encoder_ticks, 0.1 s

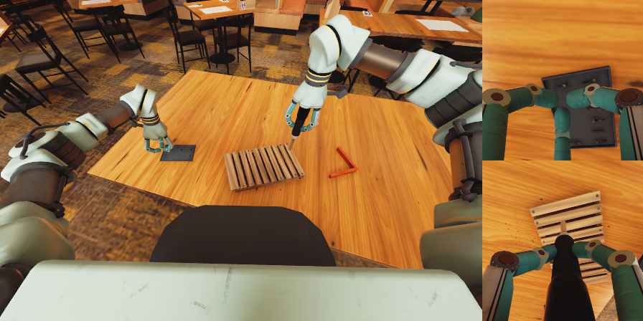R joints 95 36 -85 94 -127 120 48, 529 -188 224, 1 0 -100, -87 50 -1, 22, tips 0 -16 146, 19 10 146, -18 9 146. L joints 70 43 -75 72 -145 116 7, 551 363 44, -11 9 -99, 95 30 -8, 12, tips 0 14 132, 12 -7 133, -12 -7 132. Torso joints 333. Base. Camera 100 2 598, 58 1 -81, 2 -100 0
3124,2459,1081,3120,603,3409,2590,22,0,-16,146,19,10,146,-18,9,146,2842,2536,1197,2869,399,3366,2123,12,0,14,132,12,-7,133,-12,-7,132,333,0,0,2048

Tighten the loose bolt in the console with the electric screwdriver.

3113,2547,1110,3299,619,3429,2673,8,0,3,135,-8,-2,129,8,-4,130,2842,2535,1197,2867,399,3366,2122,12,0,14,132,12,-7,133,-12,-7,132,333,0,0,2048
